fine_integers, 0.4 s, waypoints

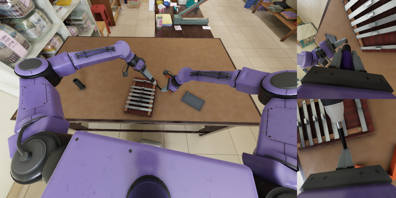R 531 -18 56, 2 48 -88, 100 -5 0, 0. L 537 92 169, -2 -64 -77, 58 62 -53, 31. Base. Camera 115 12 660, 47 9 -88, 19 -98 0
53053,-1843,5560,-19936,-18900,-5123,0,53718,9233,16893,8549,26490,-9714,3094,0,0,0

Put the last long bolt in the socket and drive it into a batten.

53019,-1833,5553,-19923,-18888,-5137,0,53692,9212,17008,8523,26451,-9823,2092,-1,-1,1
